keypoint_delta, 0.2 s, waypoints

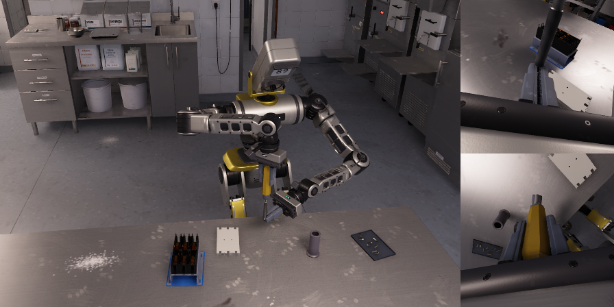R 123 798 1237, 0 100 0, -82 0 57, 28. L 132 965 1244, -79 22 -58, -59 -1 80, 3. Base. Camera 1864, 0 49 87, 100 0 0

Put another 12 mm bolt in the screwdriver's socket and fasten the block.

R500500500477499515523499484 L500500500503500497497500504 B500500500
